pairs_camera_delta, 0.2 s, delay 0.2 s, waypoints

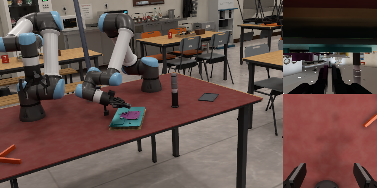R -518 1 1582, 6 95 30, -86 20 -47, 81. L -84 65 1815, 95 30 -1, 10 -29 95, 6. Camera 1427, -6 -95 -30

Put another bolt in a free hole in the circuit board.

R: position x=+0 y=+1 z=+0 rotation rx=+0.3 ry=+0.6 rz=+0.1 | L: position x=+4 y=+8 z=+4 rotation rx=-0.1 ry=-0.1 rz=+0.0 grip=-1
